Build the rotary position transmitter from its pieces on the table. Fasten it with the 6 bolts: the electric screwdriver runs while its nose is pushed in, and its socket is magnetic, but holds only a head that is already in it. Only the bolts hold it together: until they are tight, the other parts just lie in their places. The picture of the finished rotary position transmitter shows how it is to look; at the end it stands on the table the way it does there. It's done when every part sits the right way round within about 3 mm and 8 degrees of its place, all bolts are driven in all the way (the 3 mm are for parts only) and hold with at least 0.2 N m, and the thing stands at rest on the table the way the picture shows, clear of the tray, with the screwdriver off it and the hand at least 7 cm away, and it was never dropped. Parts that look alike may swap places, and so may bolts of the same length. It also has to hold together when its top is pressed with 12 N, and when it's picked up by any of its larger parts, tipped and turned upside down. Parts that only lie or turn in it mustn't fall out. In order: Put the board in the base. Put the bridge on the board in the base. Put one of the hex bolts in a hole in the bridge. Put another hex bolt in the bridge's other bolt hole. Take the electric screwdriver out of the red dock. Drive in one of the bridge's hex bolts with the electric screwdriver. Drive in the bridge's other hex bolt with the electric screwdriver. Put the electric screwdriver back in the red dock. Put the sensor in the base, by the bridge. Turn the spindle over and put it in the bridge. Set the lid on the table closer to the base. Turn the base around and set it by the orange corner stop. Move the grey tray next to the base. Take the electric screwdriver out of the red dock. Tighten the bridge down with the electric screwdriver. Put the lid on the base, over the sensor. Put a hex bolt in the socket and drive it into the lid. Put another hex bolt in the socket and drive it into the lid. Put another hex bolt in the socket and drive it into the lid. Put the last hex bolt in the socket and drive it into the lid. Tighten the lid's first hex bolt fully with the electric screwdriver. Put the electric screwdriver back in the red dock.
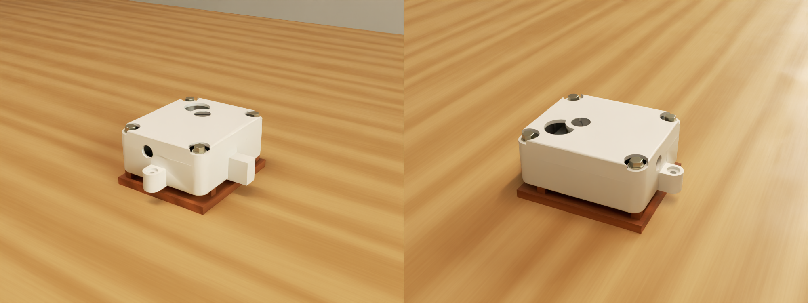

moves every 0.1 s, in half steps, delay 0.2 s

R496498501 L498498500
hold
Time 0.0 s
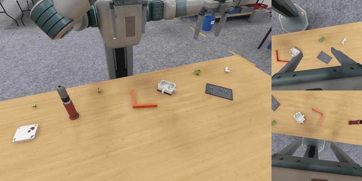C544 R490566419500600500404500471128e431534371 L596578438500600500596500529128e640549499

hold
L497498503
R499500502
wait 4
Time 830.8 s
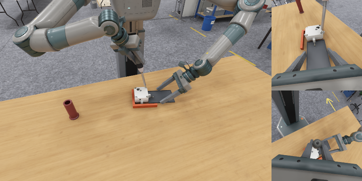C544 R504597405546583533584471455032e390561391 L531643389429570497496500600096e628539431

R517490492510500516500
R522490489511500520500
R526492488511500520500
R526496488511500520500
R524498488508500519500
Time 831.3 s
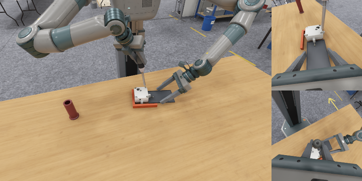C544 R505597404540584536586479454032e397560387 L531643389429570497496500600096e628539431

R520498489508500517500
R516498490508500515500
R514498491507500511500
R511500493
R505500495
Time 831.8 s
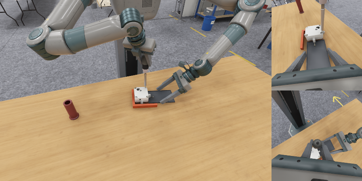C544 R511596401526586543588496453032e411558380 L531643389429570497496500600096e628539431

R500498498
hold
hold
hold
hold
hold
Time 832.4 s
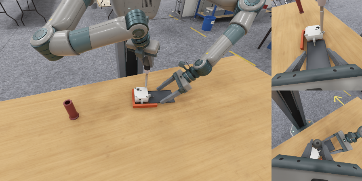C544 R513597400524586544588500453032e414558379 L531643389429570497496500600096e628539431

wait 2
R496500501
R496504501
R496510501
R496514501
R496514501
R496514501
R496514501
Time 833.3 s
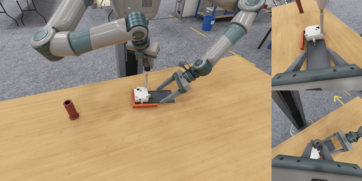C544 R513599400524586544588499453032e414559379 L531643389429570497496500600096e628539431

R496518501498500500500
hold
hold
hold
hold
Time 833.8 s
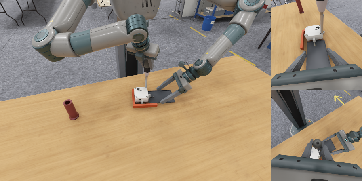C544 R513600400524586545588500453032e414560380 L531643389429570497496500600096e628539431

hold
hold
hold
hold
hold
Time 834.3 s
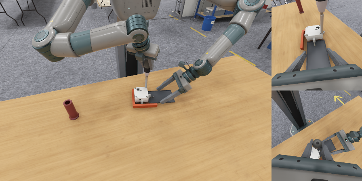C544 R513600400524586545588500453032e414560380 L531643389429570497496500600096e628539431

R494510501
hold
R496510501
hold
R496510501
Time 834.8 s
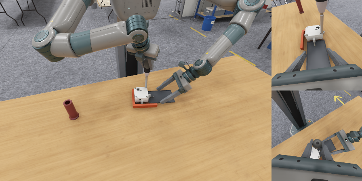C544 R513601400524586545588500453032e414560380 L531643389429570497496500600096e628539431

hold
R494512501
hold
hold
R496510501
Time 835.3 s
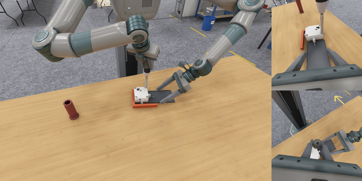C544 R513601400524586545588500453032e414560380 L531643389429570497496500600096e628539431

R496510501
hold
R496510501
hold
hold
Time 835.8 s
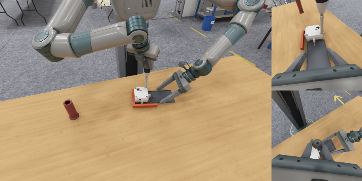C544 R513601400524586545588500453032e414560380 L531643389429570497496500600096e628539431

R494512501
hold
hold
R496510501
hold
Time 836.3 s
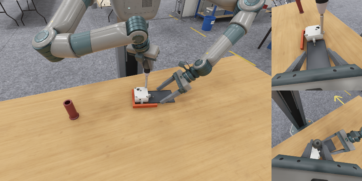C544 R513601400524586545588500453032e414560380 L531643389429570497496500600096e628539431

R496510501
hold
R496510501
R496512501
hold
